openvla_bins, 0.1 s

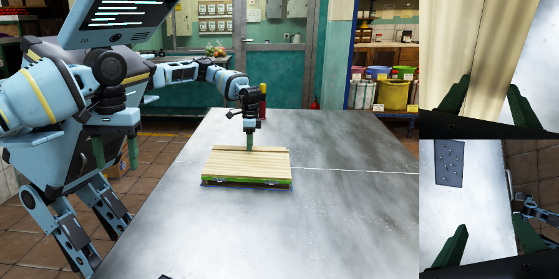R -202 52 752, 3 94 34, -99 -3 17, 66. L 166 26 1415, 2 96 28, 16 -28 94, 56. Base. Camera 563, -3 -94 -34

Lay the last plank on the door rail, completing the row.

128 128 128 128 128 128 152 128 128 128 128 128 128 108 128 128 128
